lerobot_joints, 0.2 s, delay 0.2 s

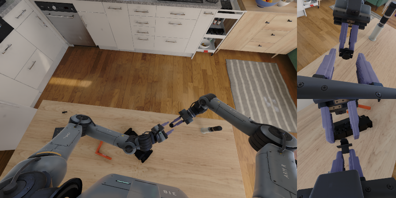R joints 63 39 -99 75 -69 52 -10, 343 -146 158, -59 70 -40, 76 65 0, 14. L joints 36 27 -106 117 35 -44 -148, 314 -112 183, 56 -66 -50, -76 -64 0, 44. Torso joints 677. Base. Head 10 68. Camera 216 10 865, 37 7 -93, 18 -98 0
{"right_j1.pos": 62.7, "right_j2.pos": 39.3, "right_j3.pos": -98.9, "right_j4.pos": 75.2, "right_j5.pos": -68.6, "right_j6.pos": 52.4, "right_j7.pos": -10.3, "right_grip.pos": 15, "left_j1.pos": 36.0, "left_j2.pos": 27.0, "left_j3.pos": -106.0, "left_j4.pos": 117.4, "left_j5.pos": 34.8, "left_j6.pos": -44.5, "left_j7.pos": -148.4, "left_grip.pos": 47, "t1.pos": 676.9, "forward.pos": 0.0, "left.pos": 0.0, "turn_left.pos": 0.0, "pan.pos": 10.1, "tilt.pos": 67.9}

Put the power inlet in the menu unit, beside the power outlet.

{"right_j1.pos": 62.7, "right_j2.pos": 39.3, "right_j3.pos": -98.9, "right_j4.pos": 75.2, "right_j5.pos": -68.6, "right_j6.pos": 52.4, "right_j7.pos": -10.3, "right_grip.pos": 0, "left_j1.pos": 36.2, "left_j2.pos": 25.1, "left_j3.pos": -105.2, "left_j4.pos": 114.3, "left_j5.pos": 33.1, "left_j6.pos": -43.9, "left_j7.pos": -146.8, "left_grip.pos": 47, "t1.pos": 676.9, "forward.pos": 0.1, "left.pos": 0.0, "turn_left.pos": 0.0, "pan.pos": 10.3, "tilt.pos": 67.9}
